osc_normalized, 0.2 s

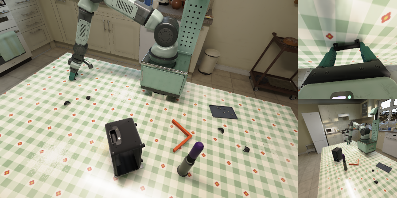R 99 -600 20, 14 -40 -91, 94 34 0, 74. Camera 764 76 651, -70 -14 -70, -28 95 9

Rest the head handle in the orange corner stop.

[0.048, 0.068, 0.094, 0.025, 0.011, 0.028, -0.50]
